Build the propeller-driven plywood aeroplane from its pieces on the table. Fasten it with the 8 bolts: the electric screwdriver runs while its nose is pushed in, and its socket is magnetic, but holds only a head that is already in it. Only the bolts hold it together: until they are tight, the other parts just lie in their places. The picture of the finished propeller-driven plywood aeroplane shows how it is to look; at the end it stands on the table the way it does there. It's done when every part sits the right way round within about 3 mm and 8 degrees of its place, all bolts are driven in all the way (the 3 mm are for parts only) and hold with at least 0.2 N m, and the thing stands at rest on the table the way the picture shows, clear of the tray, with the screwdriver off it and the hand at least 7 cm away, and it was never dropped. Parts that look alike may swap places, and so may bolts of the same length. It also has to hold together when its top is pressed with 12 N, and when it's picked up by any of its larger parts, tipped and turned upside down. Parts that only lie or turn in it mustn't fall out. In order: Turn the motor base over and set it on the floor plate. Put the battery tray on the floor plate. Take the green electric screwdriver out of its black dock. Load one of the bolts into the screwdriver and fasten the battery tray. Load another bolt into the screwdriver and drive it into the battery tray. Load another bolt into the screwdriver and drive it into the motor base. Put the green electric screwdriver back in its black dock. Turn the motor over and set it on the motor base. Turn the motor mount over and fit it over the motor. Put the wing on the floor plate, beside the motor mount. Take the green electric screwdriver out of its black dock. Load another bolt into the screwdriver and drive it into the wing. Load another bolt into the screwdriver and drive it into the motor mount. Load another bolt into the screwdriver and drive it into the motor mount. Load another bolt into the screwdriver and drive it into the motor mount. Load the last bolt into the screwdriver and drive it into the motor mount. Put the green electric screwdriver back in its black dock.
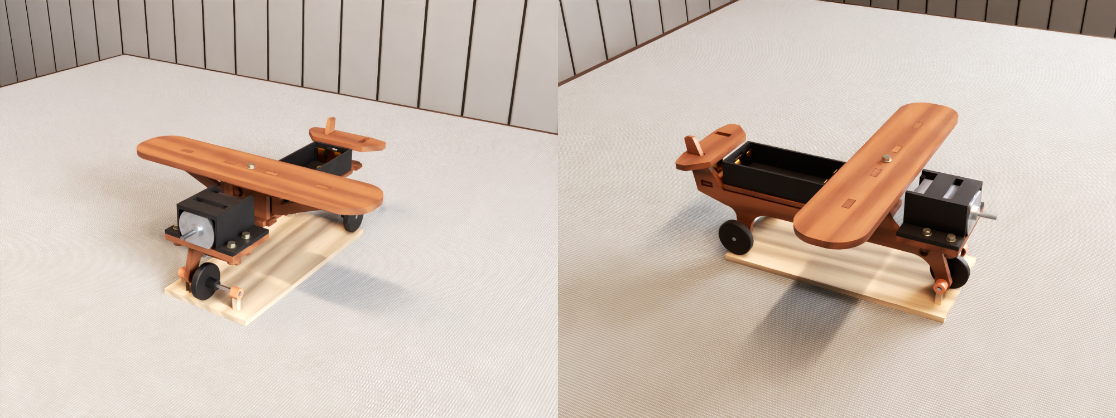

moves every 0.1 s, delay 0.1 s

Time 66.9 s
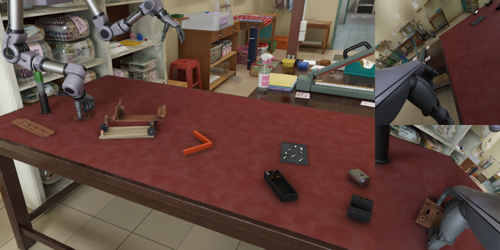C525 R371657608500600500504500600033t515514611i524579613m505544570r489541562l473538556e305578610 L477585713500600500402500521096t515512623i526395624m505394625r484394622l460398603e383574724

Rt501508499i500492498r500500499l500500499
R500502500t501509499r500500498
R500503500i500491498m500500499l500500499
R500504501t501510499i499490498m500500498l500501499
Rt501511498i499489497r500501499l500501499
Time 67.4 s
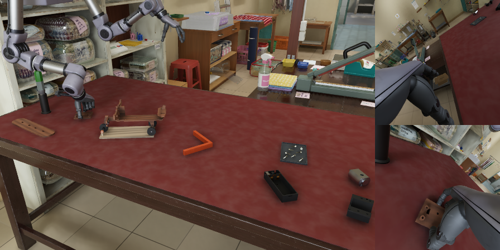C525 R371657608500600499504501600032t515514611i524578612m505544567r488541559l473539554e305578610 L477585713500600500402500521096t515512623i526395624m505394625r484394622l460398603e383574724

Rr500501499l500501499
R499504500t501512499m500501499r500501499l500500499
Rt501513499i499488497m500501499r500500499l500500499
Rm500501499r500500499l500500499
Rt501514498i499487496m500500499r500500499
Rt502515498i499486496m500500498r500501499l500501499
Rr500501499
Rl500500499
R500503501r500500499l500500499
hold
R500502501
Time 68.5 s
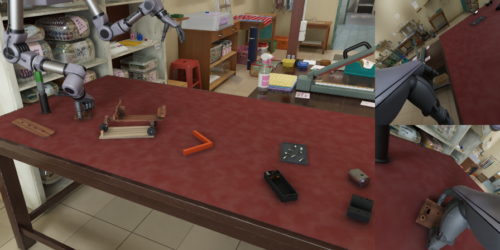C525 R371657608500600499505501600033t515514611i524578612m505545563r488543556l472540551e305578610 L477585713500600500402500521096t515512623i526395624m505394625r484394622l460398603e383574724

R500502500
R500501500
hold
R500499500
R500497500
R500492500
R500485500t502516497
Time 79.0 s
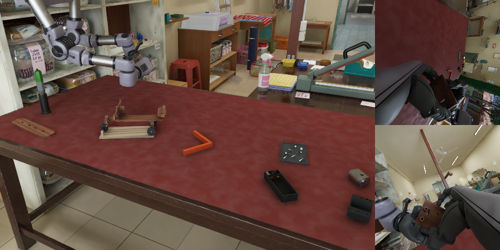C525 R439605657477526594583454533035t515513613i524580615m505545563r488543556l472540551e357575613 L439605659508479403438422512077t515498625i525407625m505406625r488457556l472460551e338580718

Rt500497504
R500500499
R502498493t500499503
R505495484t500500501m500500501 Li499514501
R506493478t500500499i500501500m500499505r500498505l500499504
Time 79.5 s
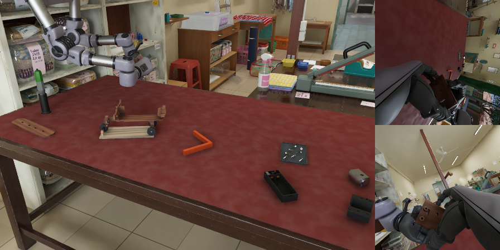C525 R440605656477526594583454533039t515509618i524581618m505545563r488543556l472540551e358575613 L439605659508479403438423512077t515498625i525407625m505406625r488457556l472460551e338580718

R506493477i500502500m500500506r500499505l501497505 Lt503474499
R503496485m500500506r500499505l501498506
R501498493t501499500m500500506r500499505l500499504
Rr500499505l500500503
Rl500500502
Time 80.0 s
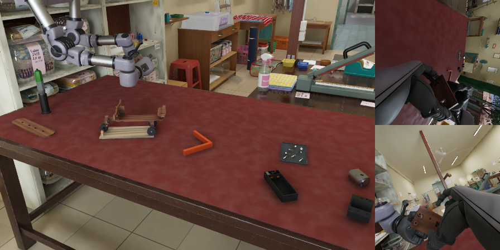C525 R442602648477526594583455533039t515509617i524583618m505544571r489541563l473538557e359574607 L439605658508479403438423512077t516498625i525407626m505407625r488457556l472460551e338580718

Rm500500501
hold
Lt501474498
hold
Lt501474499
hold
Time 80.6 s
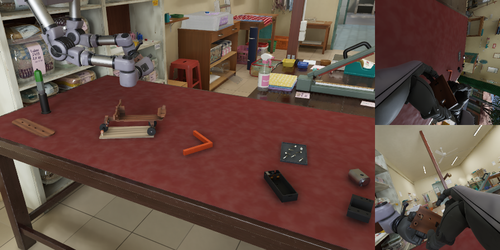C525 R442602648477526594583454533040t515509617i524583618m505544574r489540566l473538559e359574607 L439605659508479403438423512077t515498625i525407626m505407625r488457556l472460551e338580718

hold
Lt502474499
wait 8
Lt503474499
hold
hold
Lt502474499
hold
hold
hold
hold
hold
hold
Lt501474499
hold
hold
Lt502474499
hold
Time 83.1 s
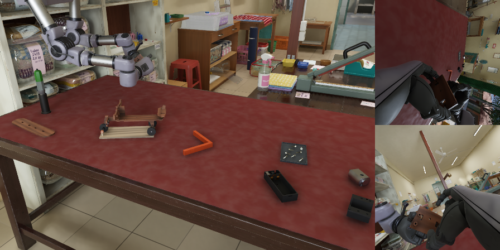C525 R442602648477526594583454533040t515509617i524583618m505544574r489540566l473538559e359574607 L439605659508479403438423512077t515498625i525407626m505407625r488457556l472460551e338580718

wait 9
R500500498 L501500502501500500500
R501500492498501501500 L503500508507501499500
R502500482496504502500 L506499516514502498500
R501501470492509505500 L511498526522504497500t503474499
R499503460489513507500 L514498533527505496500
R499505452486516509500 L516497538531506496500
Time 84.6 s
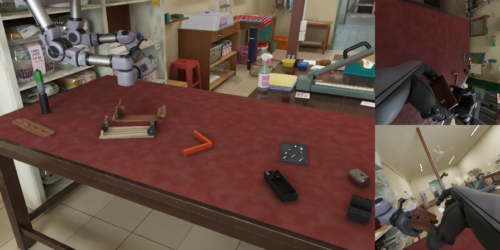C525 R442602641482531593586459530040t515509617i524583618m505544574r489540566l473538559e356575603 L441605665505496400436423500077t515498625i525407626m505407625r488457556l472460551e340580721

R500505449484517510500 L517498538532506496500t502474499
R500506447483518510500 L518499538533506495500
R499507448483518510500 L518500537533506495500
R498508450484518510500 L517500535533506496500
R499508450484519510500 L517500535533506496500
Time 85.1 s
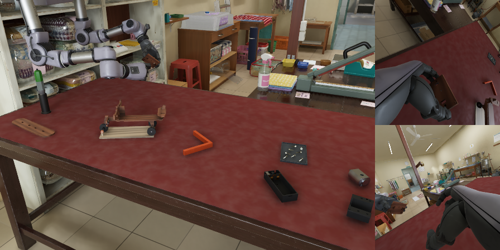C525 R443606612503557582598482509040t516509617i524583618m505544574r489540566l473538559e339578592 L450607687496554416428440465077t516498625i525407626m505407625r488457556l472460551e353581723

R500508448483519510500 L517501535534507496500
R500508449483518511500 L516501535534507496500t501474499
R501507449483518511500 L516501535534506496500
R502507450483518510500 L514501534533506496500
R502507450482518510500 L514502533532506496500
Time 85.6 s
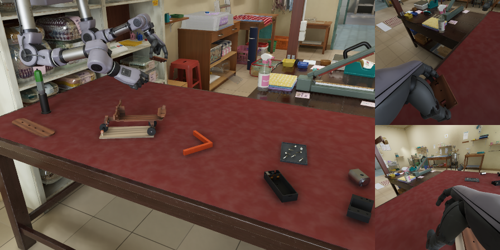C525 R443611585514579560598499479040t516509617i524583618m505544574r489540566l473538559e336577587 L458608707495591460420472447077t515498625i525407626m505407625r488457556l472460551e362580715

R501508449482518511500 L513502530530506496500
R502508448483519511500 L511503523525505497500
R502508448483519511500 L508502516517503498500
R502509450482518511500 L504502508509502498500
R502510452482518511500 Lt502474499
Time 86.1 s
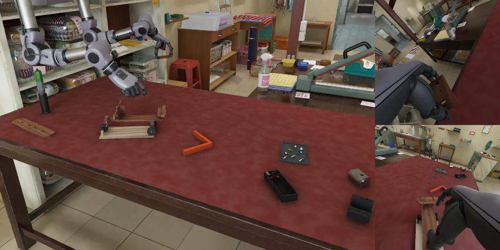C525 R444614560513594533587505451040t516509617i524583618m505544574r489540566l473538559e341576587 L463609720497600499415497447077t515498625i525407626m505407625r488457556l472460551e364579712

R502510453483518510500 L500501500501500500500
R503509456484516509500
R503507466487512508500
R502505477491509506500
R501503489495505503500
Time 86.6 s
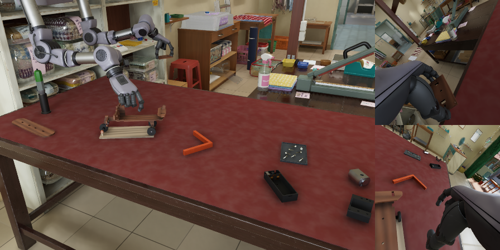C525 R445619537503600504570501428040t516509617i524583618m505544574r489540566l473538559e352573586 L464609721498600502415500447077t515498625i525407626m505407625r488457556l472460551e364579711

hold
Lt503474499
hold
hold
Lt502474499
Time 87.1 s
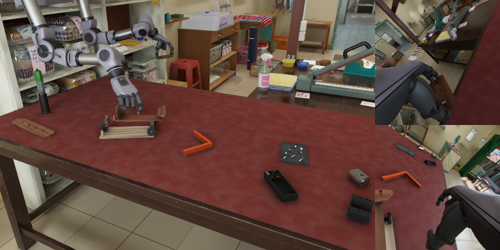C525 R445619534500600500567499425040t516509617i524583618m505544574r489540566l473538559e355573587 L464609721498600502415499447077t515498625i525407626m505407625r488457556l472460551e364579711

hold
B500497502
B500492504
B501487508
Lt501474499i499514501 B501482511
Li499514501 B501477513
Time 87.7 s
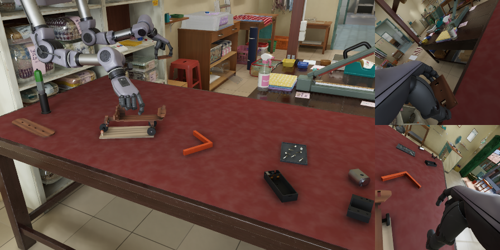C525 R447619532500600500568499427040t516509617i524583618m505544574r489540566l473538559e356573583 L462609719498600502416499446077t515498625i525407626m505407625r488457556l472460551e363579707

Li499514501 B501472516
B501467519
B502463522
Li499514500 B502458525
Li499514500 B502454527
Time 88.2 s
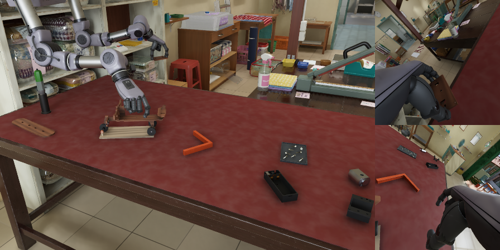C525 R454620524500600500573500432040t516509617i524583618m505544574r489540566l473538559e359573568 L455609711498600502420499440077t515498625i525407626m505407625r488457556l472460551e357579693

B503451529
Li499514501 B503447531
Li499514501 B504443534
Li499514501 B504439536
Li499514501 B504436537
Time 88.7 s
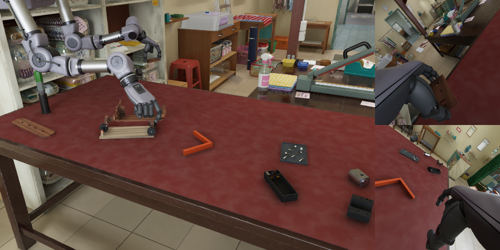C525 R466619511500600500580500441040t516509617i524583618m505544574r489540566l473538559e366573544 L446609698498600501427499431077t515498625i525407626m505407625r488457556l472460551e350579668

Lm499512499 B504433539
Lm499512499 B504430542
Li499514500m499512499 B505429542
Li499514500m499512499 B505425544
Lm499512499 B505424545
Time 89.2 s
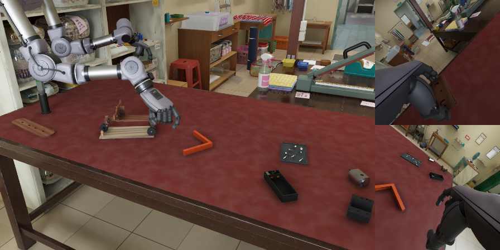C525 R483620497500600500588500453040t516509617i524583618m505544574r489540566l473538559e380573515 L436609679498600501438499421077t515498625i525407626m505407625r488457556l472460551e346579636

Lt502474499i499514501m499512499 B505424545
Li499514501m499512499 B506422547
Li499514501m499512499 B506420547
R501499498500500500500 Li499514501 B506421546
Lm499512499 B506419548
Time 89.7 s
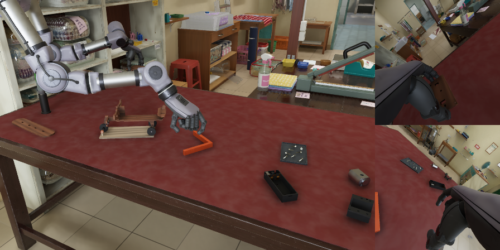C525 R502619486500600500594500466040t516509617i524583618m505544574r489540566l473538559e395573492 L429609659498600501451499413077t515498625i525407626m505407625r488457556l472460551e346579607

Lm499512499 B506419548
Li499514500m499512499 B505421547
Li499514500m499512499 B505421546
Lm499512499 B505422546
Lt503474499i499514501m499512499 B506423545
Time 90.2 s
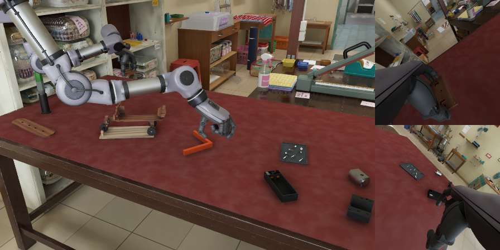C525 R528620476500600500599500484040t516509617i524583618m505544574r489540566l473538559e425573460 L425609633498600500467499405077t515498625i525407625m505407625r488457556l472460551e353579563

Li499514501m499512499 B505426544
Li499514501m499512499 B505427543
Li499514501 B505430542
Lt501474499i499514501 B505432540
B504435538
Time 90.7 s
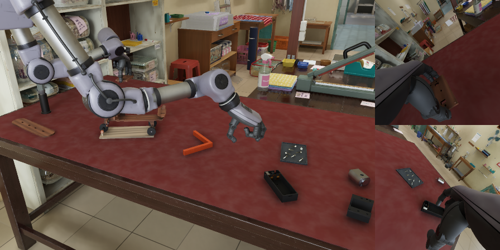C525 R549620472500600500600500498040t516509617i524583618m505544574r489540566l473538559e446573444 L425610613498600500481499402077t516498625i525407626m505407625r488457556l472460551e362579537

Li499514500m499512499 B503437537
Li499514500m499512499 B503440535
Li499514500m499512499 B503446532
Li499514501 B503449530
Li499514501 B503452528
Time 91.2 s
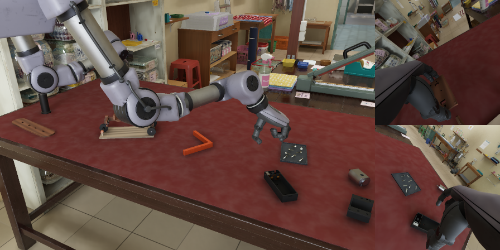C525 R569619471500600500599500511040t516509617i524583618m505544574r489540566l473538559e474573427 L427609594498600500494499400077t515498625i525407626m505407625r488457556l472460551e377579507

Li499514501 B502457525
Li499514501 B502461523
Li499514501 B502466520
Li499514500m499512499 B501471517
Li499514500m499512499 B501475515
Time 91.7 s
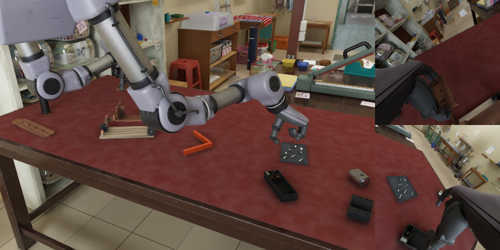C525 R580619471500600500598500519040t516509617i524583618m505544574r489540566l473538559e487573422 L430609584498600499501499400077t515498625i525407626m505407625r488457556l472460551e386579495

Li499514500m499512499 B501480512
Li499514501 B501485509
Li499514501 B500491506
Li499514501 B500496503
Li499514501
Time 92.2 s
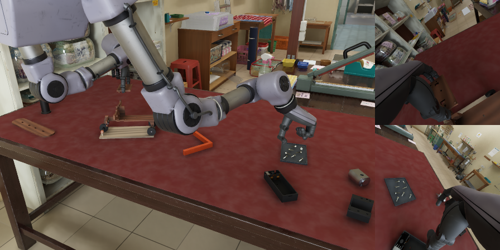C525 R585619472500600500598500522040t516509617i524583618m505544574r489540566l473538559e495573419 L431609579498600499505499400077t515498625i525407626m505407625r488457556l472460551e391579488

Li499514501
Li499514501
Li499514500m499512499
Li499514500m499512499
Li500514500m499512499
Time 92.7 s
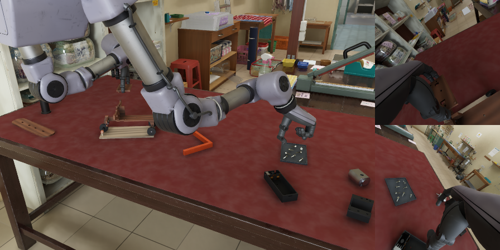C525 R585619472500600500598500522040t516509617i524583618m505544574r489540566l473538559e495573419 L431609579498600499505499400077t515498625i525407626m505407625r488457556l472460551e391579488

Li500514501m499512500
Li500514501m499512500
Li500514501
Lt502475499i499514501m499512499
Li500514501m499512499
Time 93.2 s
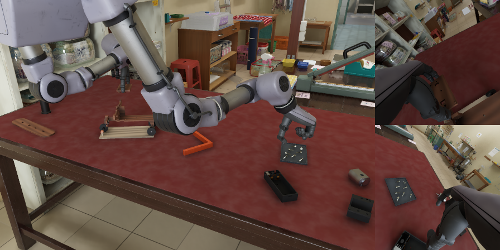C525 R585619472500600500598500522040t516509617i524583618m505544574r489540566l473538559e495573419 L431609579498600499505499400077t515498625i525407626m505407626r488457556l472460551e391579488

Li500514501m499512499
Li500514500m499512499
Li500514500m499512499
Li500514500m499512499
Li500514501m499512499
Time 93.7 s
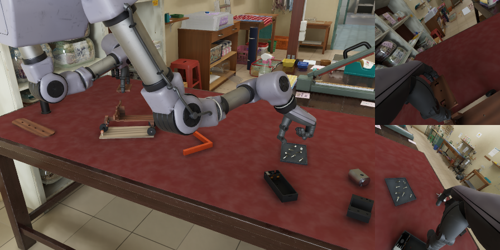C525 R585619472500600500598500522040t516509617i524583618m505544574r489540566l473538559e495573419 L431609579498600499505499400077t515499625i525407626m505407625r488457556l472460551e391579488

Li500514501m499512499
Li500514501m499512499
Li500514501m499512499
Li500514501m499512499
Li500514500m499512499
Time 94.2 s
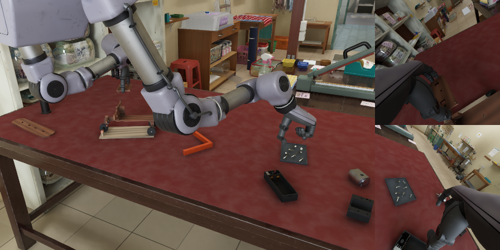C525 R585619472500600500598500522040t516509617i524583618m505544574r489540566l473538559e495573419 L431609579498600499505499400077t515498625i525407626m505407625r488457556l472460551e391579488

Li500514500m499512499
Li500514500m499512499
Li500514501m499512499
Li500514501m499512499
L496498497i500514501m499512499
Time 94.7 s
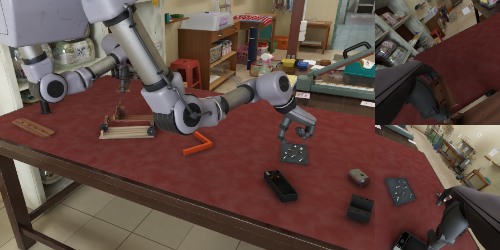C525 R585619472500600500598500522040t516509617i524583618m505544574r489540566l473538559e495573419 L431609579498600499505499400077t515499625i525407626m505407625r488457556l472460551e391579488

L490495493i500514501m499512499
L482499487i500514501m499512499
L476509482i500514501m499512499
L472520476i500514500m499512499
L469528472i500514500m499512499
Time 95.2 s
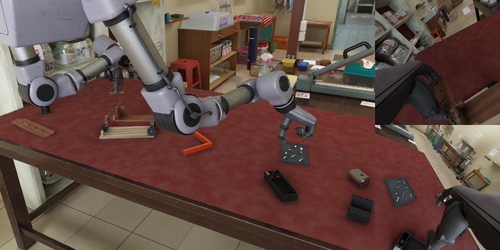C525 R585619472500600500598500522040t516509617i524583618m505544574r489540566l473538559e495573419 L422612572498600499505500400077t515499625i525407626m505407625r488457556l472460551e381581480

L469535473i500514500m499512499
L474540479i500514501m499512499
L482540487i500514501m499512499
L492534494i500514501m499512499
L497527498i500514501m499512499
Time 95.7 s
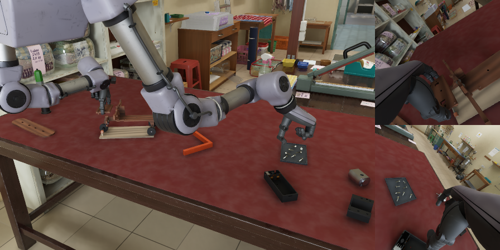C525 R585619472500600500598500522040t516509617i524583618m505544574r489540566l473538559e495573419 L410631563497600499505499400076t515499625i525407626m505407625r488457556l472460551e368580470

L500520500i500514501m499512499
L500512501i500514501m499512499
Li500514500m499512499
Li500514500m499512499
Li500514500m499512499
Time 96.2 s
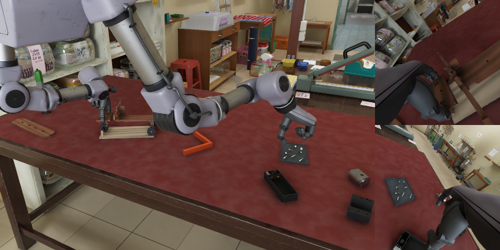C525 R585619472500600500598500522040t516509617i524583618m505544574r489540566l473538559e495573419 L410636563498600499505499400076t515499625i525407626m505407625r488457556l472460551e368580470

Li500514501m499512499
Li500514501m499512499
Li500514501m499512499
Li500514501m499512499
Li500514501m499512499
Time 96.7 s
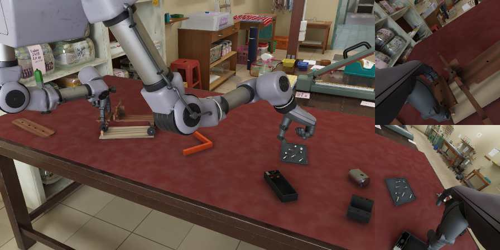C525 R585619472500600500598500522040t516509617i524583618m505544574r489540566l473538559e495573419 L410636563498600499505499400076t515499625i525407626m505407625r488457556l472460551e368580470

Li500514500m499512499
Li500514500m499512499
Li500514500m499512499
Li500514501m499512499
Li500514501m499512499
